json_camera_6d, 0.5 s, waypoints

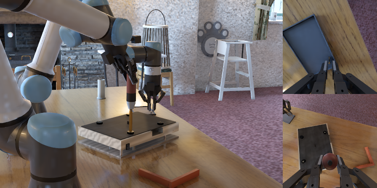R -40 -59 1419, 37 81 45, 57 19 -80, 33. L 48 55 1948, -2 98 22, 98 7 -20, 11. Camera 525, 2 -97 -22
{"right": {"position": [-0.040, -0.059, 1.419], "rotation": [0.732, -0.558, 0.392, 0.570, 0.185, -0.800], "gripper": 0.033}, "left": {"position": [0.048, 0.055, 1.948], "rotation": [0.205, -0.207, 0.957, 0.979, 0.066, -0.195], "gripper": 0.011}}

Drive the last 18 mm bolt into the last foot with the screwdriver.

{"right": {"position": [-0.040, -0.055, 1.420], "rotation": [0.733, -0.555, 0.393, 0.570, 0.187, -0.800], "gripper": 0.023}, "left": {"position": [0.048, 0.055, 1.948], "rotation": [0.205, -0.206, 0.957, 0.978, 0.065, -0.196], "gripper": 0.011}}
